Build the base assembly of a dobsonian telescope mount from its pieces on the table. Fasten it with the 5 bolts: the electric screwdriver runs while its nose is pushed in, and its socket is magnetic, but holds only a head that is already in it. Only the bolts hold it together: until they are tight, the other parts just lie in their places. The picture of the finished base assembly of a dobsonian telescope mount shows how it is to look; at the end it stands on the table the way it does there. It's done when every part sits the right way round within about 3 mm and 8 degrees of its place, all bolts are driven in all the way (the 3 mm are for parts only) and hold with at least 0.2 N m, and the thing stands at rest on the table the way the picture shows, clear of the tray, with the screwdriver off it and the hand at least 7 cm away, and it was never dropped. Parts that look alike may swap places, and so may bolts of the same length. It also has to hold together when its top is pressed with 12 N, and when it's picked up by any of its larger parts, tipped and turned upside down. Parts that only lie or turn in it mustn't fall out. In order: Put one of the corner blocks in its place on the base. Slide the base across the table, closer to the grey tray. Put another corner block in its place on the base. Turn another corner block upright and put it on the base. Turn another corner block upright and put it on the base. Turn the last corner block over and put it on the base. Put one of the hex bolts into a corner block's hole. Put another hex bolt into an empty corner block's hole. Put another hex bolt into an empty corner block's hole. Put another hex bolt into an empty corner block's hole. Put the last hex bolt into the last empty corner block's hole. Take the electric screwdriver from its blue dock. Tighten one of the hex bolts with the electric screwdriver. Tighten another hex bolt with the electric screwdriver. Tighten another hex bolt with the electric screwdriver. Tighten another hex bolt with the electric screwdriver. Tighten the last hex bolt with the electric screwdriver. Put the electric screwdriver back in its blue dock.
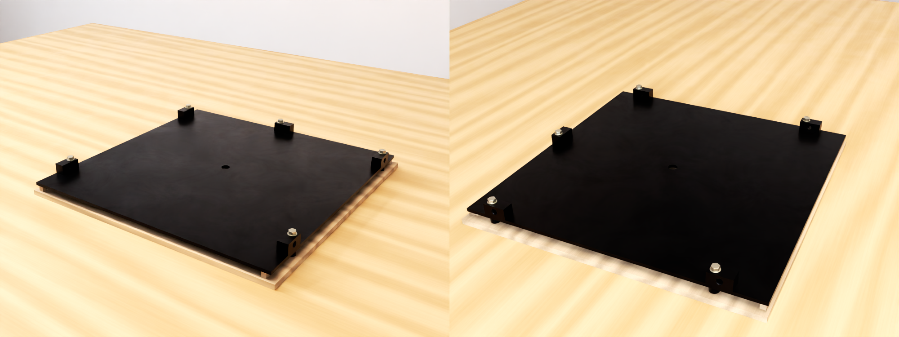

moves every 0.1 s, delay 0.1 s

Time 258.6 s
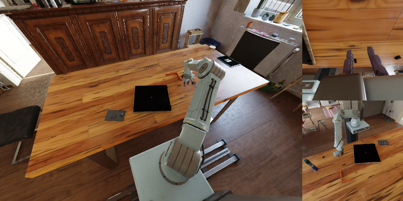C550 R579667434506599491582500557033e573580365

R532501494489488489500
R532501494489488489500
R533501494489488489500
R533501494489488489500
R533501495490488488500
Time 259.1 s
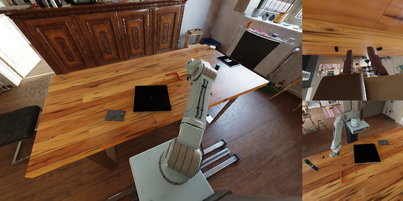C550 R596667431529592474567500574033e569588369

R533501496491487487500
R533501496492487487500e500510503
R533502495492488487500
R533503494492488486500
R532503495493488486500
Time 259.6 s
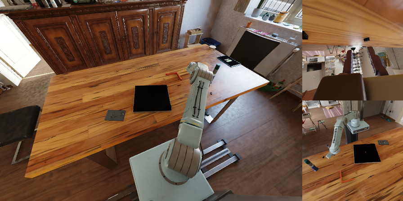C550 R614667428555578470548500588033e568593372

R531505496495488486500
R530507497495489487500
R524510498496491489500
R516512499498493492500
R508509499499496496500
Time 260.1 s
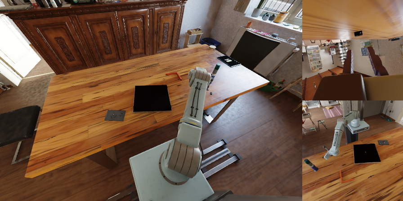C550 R629671426576560476530500595033e568598373

R503504500
hold
hold
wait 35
R502502499
R508505498500500499500
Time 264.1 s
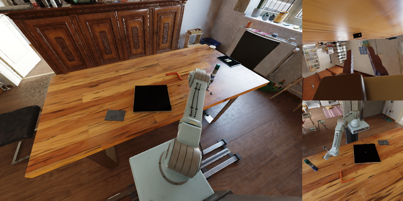C550 R630673426578558477528500596033e568599373

R514509497
R517512497
R516513497
R513514498
R509513499
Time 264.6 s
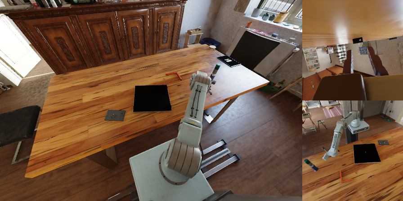C550 R637678425579557477528500596033e571605372

R504511500
R501507500
R500503500
hold
hold
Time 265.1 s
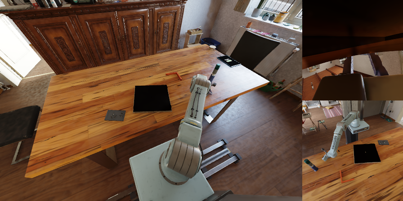C550 R640683424579557477528500596033e572610372

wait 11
R500500501
R500500502500500500467
hold
hold
hold
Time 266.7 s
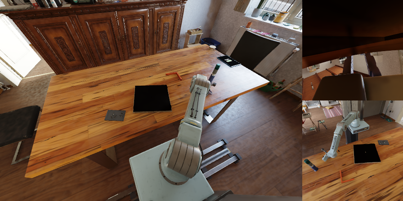C550 R640683425579557477528500596023e572611372

hold
hold
R500499500
R500494500
R500488500
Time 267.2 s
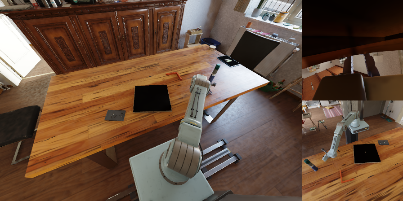C550 R640683425579557477528500596023e572611372

R500482499e503485497
R500481499
R500488499500501500500
hold
hold
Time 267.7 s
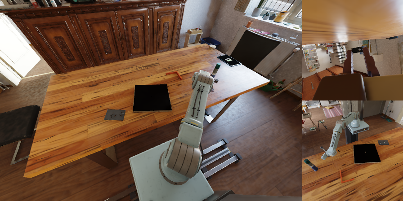C550 R640673425579557477529499596023e573602371

hold
hold
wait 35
B500508500
B500523500
B500538500
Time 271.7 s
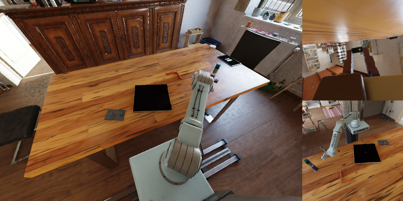C550 R639674424578557477529500596023e572603371

B500547499
B500547499
B500539499
B500526500
hold
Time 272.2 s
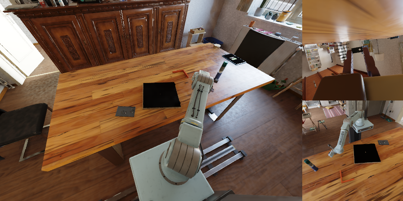C550 R640673425579557477529499596023e573603371

hold
hold
hold
hold
hold
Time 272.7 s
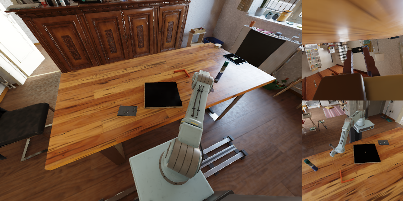C550 R639673425579557477529500596023e573603371

hold
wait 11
R498494499500501501500
R495485498501502502500
R485477494502505506500
R472475490503508510500
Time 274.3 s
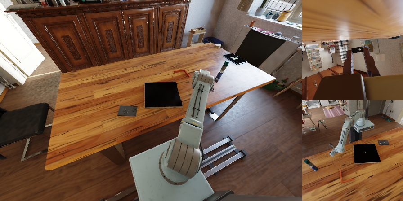C550 R638670424577558476530499595023e573600371

R464478487505510512500
R461484485506512513500
R461488485506512514500
R462491485506512514500e506471485
R462492485507512514500
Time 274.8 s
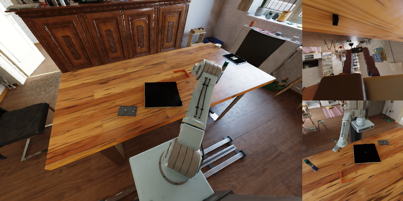C550 R620660418558576470547499588023e571580366

R462494485508513513500
R461495486509513512500
R460495486509512512500
R460496486510512512500
R460497487511512512500e510480479
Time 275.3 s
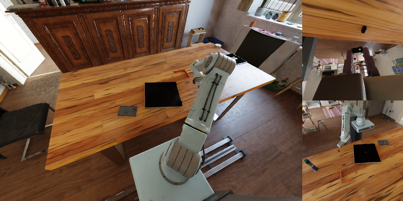C550 R599657410533591473565499576023e574566357

R460498488511512511500
R461499487511512511500
R460500487512512510500
R461500488512512509500
R460501489512512509500
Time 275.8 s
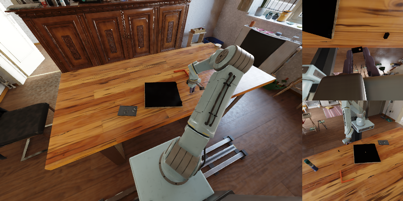C550 R578656403510599489580499560023e576554346

R463501489513512509500
R464502489513512508500e496485486
R463502489513512507500
R463503489514512506500
R463504488514512505500
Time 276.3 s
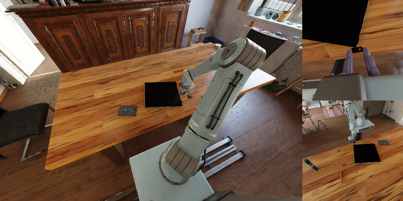C550 R557656398496599512592499540023e573545339

R469504490512510504500
R477503493509507503500
R482503494507506503500
R483504495506505502500
R482504495507505502500
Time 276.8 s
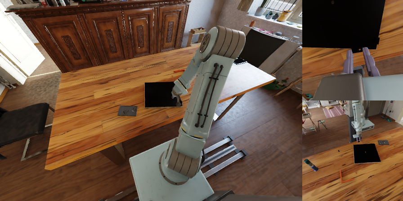C550 R542658393492594533597500524023e551537340

R481505494508506501500
R480506494509507501500e454503508
R479507495509507501500
R478513493510508501500
R474519491510509501500
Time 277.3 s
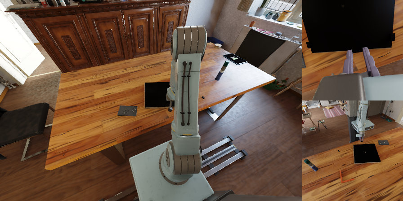C550 R532661390494588547599500512023e527538345

R480521493508507500500
R490518496505503500500
R497511499502501500500
hold
R500501500
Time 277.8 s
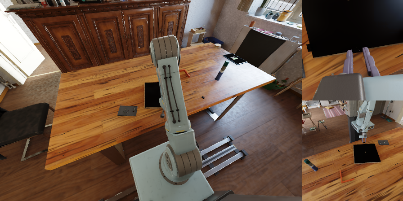C550 R524670387499582558600499503023e512548353

hold
hold
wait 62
R500501500
R500506500500500501500
R500513501
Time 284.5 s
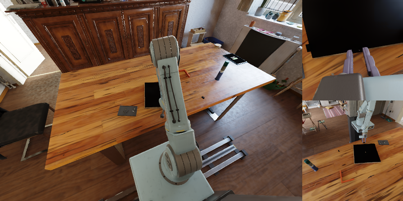C550 R524671388499582558600499503023e512548353

R500514502
R499512501
R499507501
R499504501
R500502501
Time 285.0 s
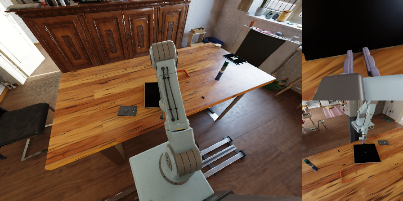C550 R524677388499582558600500503023e512554358

R500502501
R500503501
hold
R500502501
R500501501
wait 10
R500500501
R500499500
hold
hold
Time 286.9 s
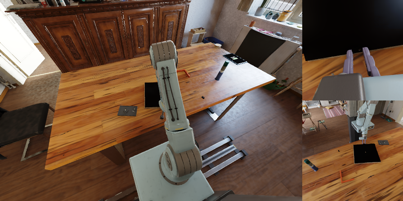C550 R524677388498582558600500503023e512554358

R500501500
R500502500
R500502500
R499503500
hold
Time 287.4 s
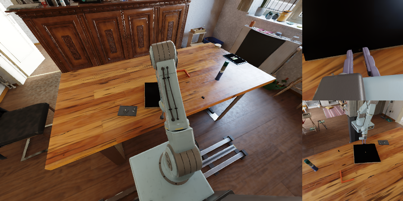C550 R524677388499582558600500503023e512555359

hold
R500501501
R500500501
hold
hold
hold
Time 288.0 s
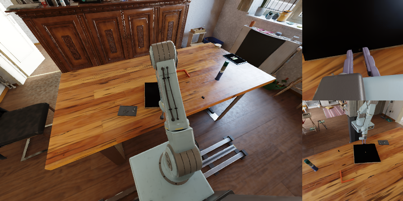C550 R524677388499582557600500503023e512555359

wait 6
R500500501500500500515
R500500501500500500504
R500500501500500500508
R499500500
R498499500
R499496500
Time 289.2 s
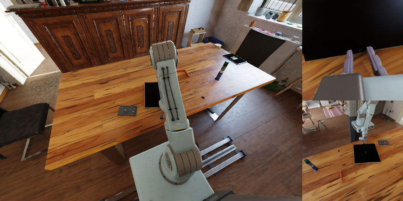C550 R524677388498582557600500503032e512555358

R500491500
R500487500
R499485500
R499490500
hold
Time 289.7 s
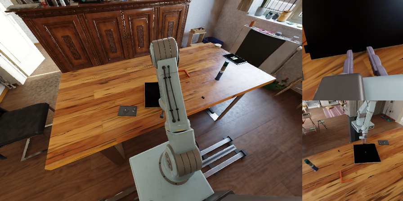C550 R523672388499582557600500503032e512549354

R500500500
hold
hold
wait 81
R502496504498497500500
R504491509495494500500
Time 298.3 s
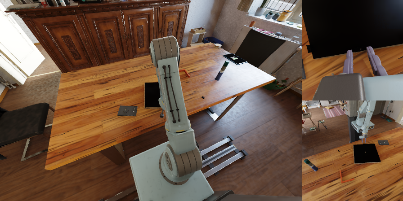C550 R523671388498582557600500503032e512549354

R508490514492490499500
R511492516490487499500
R514495515490486498500
R514496514490486498500
R512498512490487497500
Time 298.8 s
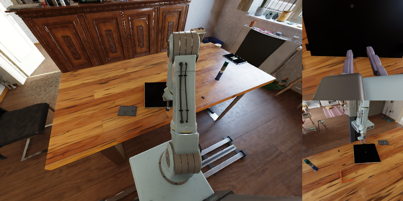C550 R528667396490590542597500524032e528543350

R512498511492489497500
R511498509493490497500
R512497509493490497504
R515497510492488496500
R517498511491486495500
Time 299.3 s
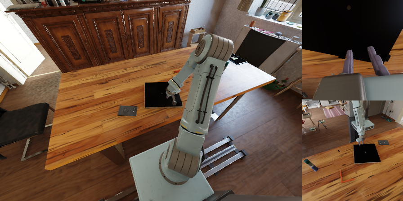C550 R535666401488596525590500544036e555546349

R519499511490484495497
R520500509490484494500
R521500507491485493500
R520499507491485492500
R521500507492484491500
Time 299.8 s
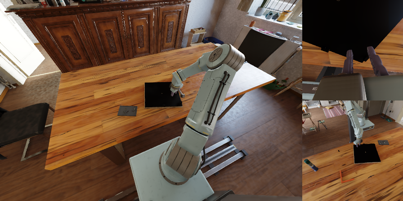C550 R546665406495600505574500568033e571556351

R521501506492485491500
R522500505493485491500
R523500505494485490500
R523500505494484490500
R523499505494484490500
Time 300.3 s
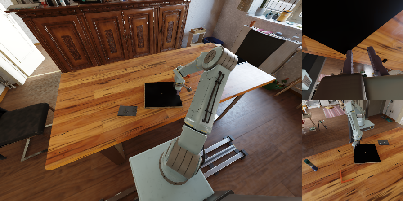C550 R558665409513599493551500586033e569560355

R524499504495485489500
R525500503496485488500
R525500502497485488500e495501503
R526500502498485489500
R526501501498484489500
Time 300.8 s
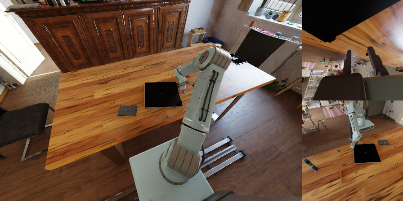C550 R571665411535593491525500597033e565561358

R525501501498484488500
R525500500499485488500
R527501500500485488500
R527502498501484488500
R526502497501484488500
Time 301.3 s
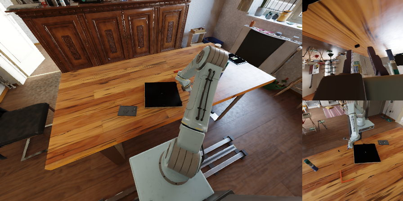C550 R585665411556583502496500600033e562560358

R526502496502485488500e500498499
R527503495503485489500
R528503494503485489500
R528503494504485489500
R526505494504485489500
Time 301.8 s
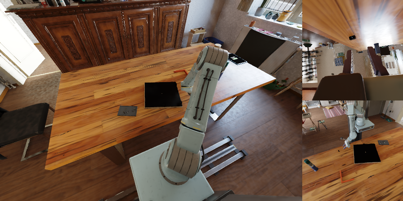C550 R600667408568569523467500595033e562560358

R524507493504486490500
R518510494504489493500
R512509496503493496500
R506506498
hold
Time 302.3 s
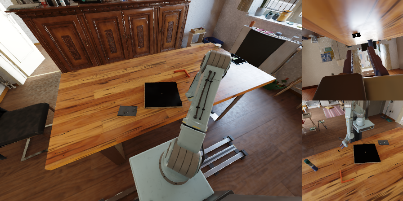C550 R610671405571558541450500587033e568564358

hold
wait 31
R503502502
R508505506
R512509508
R514512509
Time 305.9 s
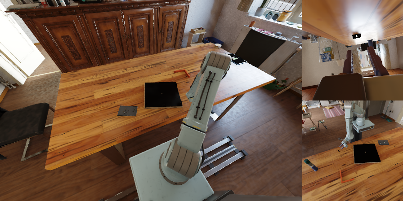C550 R612672406571558541450500587033e569566359

R513513509
R510514508
R507513505
R503511502e507511502
R501506500
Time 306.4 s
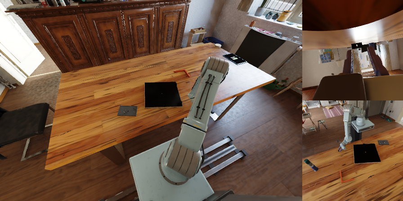C550 R618679410571558541450500587033e573573362

R500503500
hold
hold
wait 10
R499500501
R499500501500500499467
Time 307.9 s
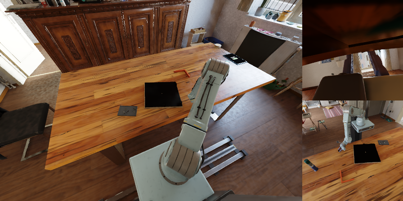C550 R618681410571558541450500587033e574575362

hold
hold
hold
hold
hold
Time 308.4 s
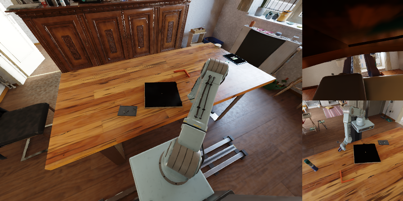C550 R618681411571557541450501587023e574575362

R500497500
R500492500
R500486500
R500483500
R501485500
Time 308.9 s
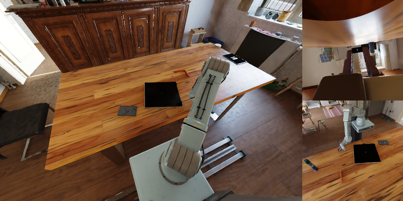C550 R618677411571557541450500587023e573572361

hold
hold
hold
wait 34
R500499500500500501500
R500498499498503504500
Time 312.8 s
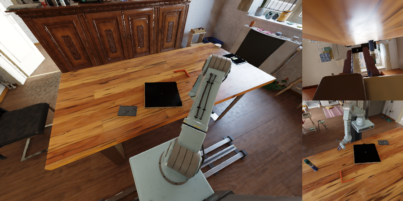C550 R618674411571557541450500587023e572569360

R500498498496506508500
R500499498494508511500
R501500498493510513500e503493494
R500500499494510514500
R500501498495510514500e511498492
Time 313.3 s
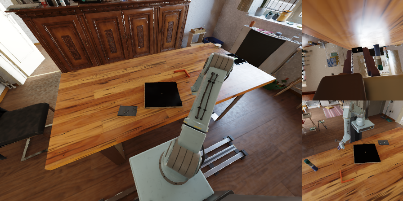C550 R618673410565571528460500592023e573566357

R500501498495510515500
R500501498495511516500
R499501499496511516500
R499501498497510516500
R500501498497510517500
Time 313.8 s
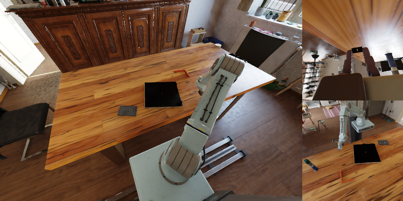C550 R618674409547588510479500598023e581567353

R499501498498511517500
R498502499498511516500
R499501499499511516500
R499501500500511516500
R499501500501510516500
